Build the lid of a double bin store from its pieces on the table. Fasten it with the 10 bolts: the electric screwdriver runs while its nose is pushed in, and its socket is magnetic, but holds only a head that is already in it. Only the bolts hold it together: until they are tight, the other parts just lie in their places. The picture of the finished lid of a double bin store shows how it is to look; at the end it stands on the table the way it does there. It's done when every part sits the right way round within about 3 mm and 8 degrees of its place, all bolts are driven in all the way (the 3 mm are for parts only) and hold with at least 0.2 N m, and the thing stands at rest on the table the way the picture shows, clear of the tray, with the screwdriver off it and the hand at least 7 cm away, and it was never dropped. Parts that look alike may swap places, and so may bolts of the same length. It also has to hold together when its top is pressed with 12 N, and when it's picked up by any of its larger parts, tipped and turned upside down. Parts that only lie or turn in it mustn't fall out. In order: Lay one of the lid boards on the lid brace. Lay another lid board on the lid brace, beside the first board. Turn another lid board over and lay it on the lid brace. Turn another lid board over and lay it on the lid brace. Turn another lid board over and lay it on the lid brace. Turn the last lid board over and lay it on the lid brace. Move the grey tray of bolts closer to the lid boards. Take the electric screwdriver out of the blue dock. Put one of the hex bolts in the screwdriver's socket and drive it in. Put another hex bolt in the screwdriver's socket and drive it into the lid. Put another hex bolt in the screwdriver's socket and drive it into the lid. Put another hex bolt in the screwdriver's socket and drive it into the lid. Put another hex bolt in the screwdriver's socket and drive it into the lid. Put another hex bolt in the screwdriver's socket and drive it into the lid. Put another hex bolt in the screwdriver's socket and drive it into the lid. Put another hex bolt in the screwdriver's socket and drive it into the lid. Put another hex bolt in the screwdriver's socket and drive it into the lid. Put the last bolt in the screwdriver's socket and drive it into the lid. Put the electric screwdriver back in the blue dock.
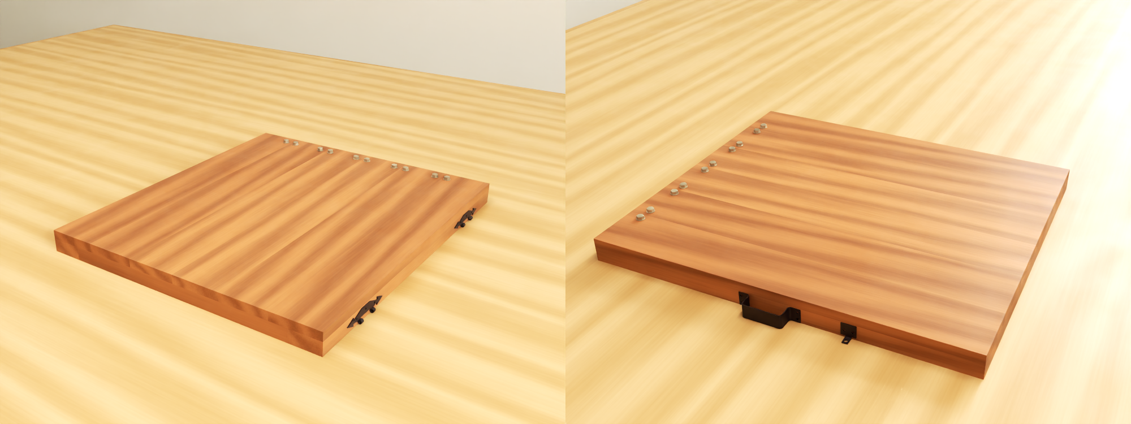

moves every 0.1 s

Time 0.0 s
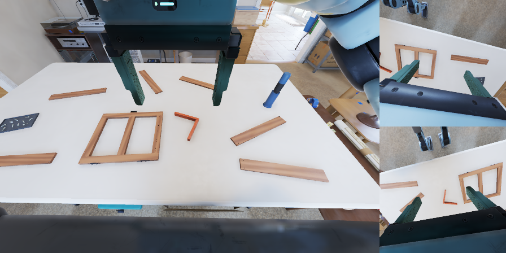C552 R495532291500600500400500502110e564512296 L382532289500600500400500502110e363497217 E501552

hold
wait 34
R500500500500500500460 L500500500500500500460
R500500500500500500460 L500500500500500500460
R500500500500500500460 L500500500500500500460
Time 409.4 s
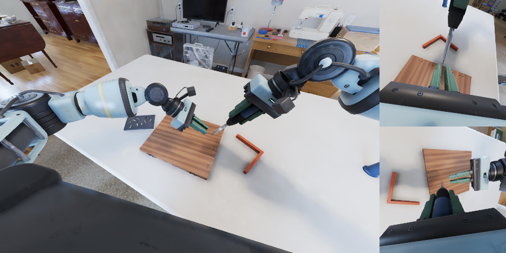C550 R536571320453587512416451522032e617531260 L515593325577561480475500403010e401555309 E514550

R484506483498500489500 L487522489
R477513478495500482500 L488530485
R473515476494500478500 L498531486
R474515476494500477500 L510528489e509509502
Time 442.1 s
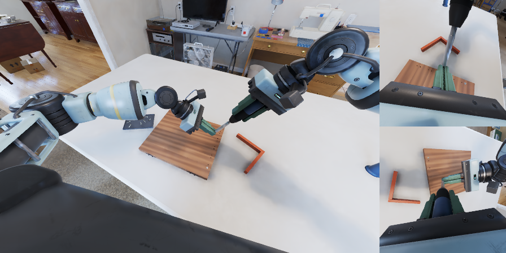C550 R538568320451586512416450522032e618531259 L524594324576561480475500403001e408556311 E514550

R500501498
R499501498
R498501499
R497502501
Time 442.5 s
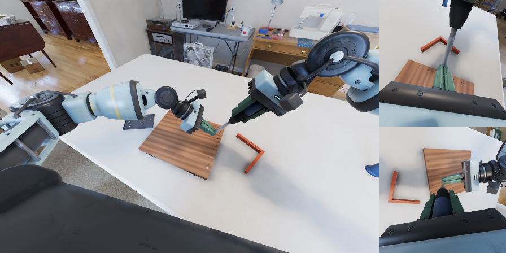C550 R537568320452586513416450522032e618531259 L524594324576561480475500403001e408556311 E514550

R497504501500499500500
R497505501 L501498500500500499500
R498505500
hold
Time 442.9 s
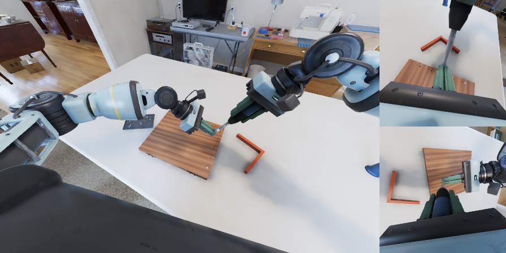C550 R537569320452587513416450521032e618531259 L523594324576561480475500403001e408556311 E514550

R498503500
hold
R498502501
R498501500
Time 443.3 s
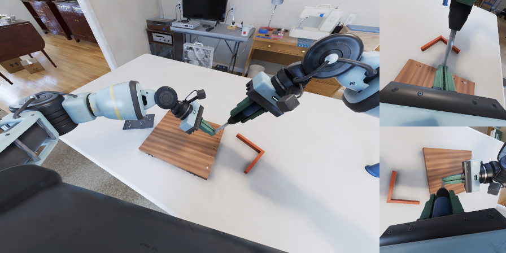C550 R537569320452587513416450521032e618531259 L523594324576562480475500403002e408556311 E514550

R500500500
R501498499
R501498499 L502497499
hold
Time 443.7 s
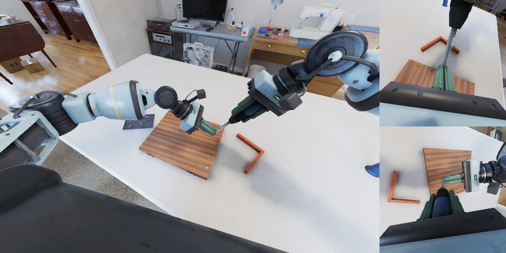C550 R537568320452587513416450522032e618531259 L523594324577561480475500403001e408556311 E514550

hold
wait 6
R500499500
R501498500
R501498500
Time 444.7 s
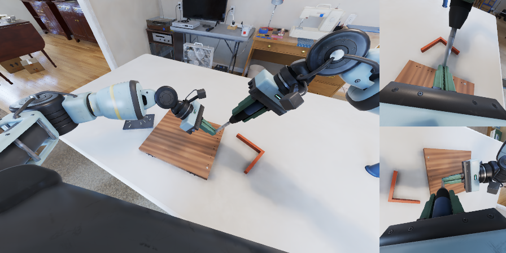C550 R538568320452587513416450521032e618531259 L524593324577561480475500403001e408556311 E514550

hold
hold
hold
hold
hold
hold
hold
hold
R501498500
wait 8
R500499500
R499500500
R499501500
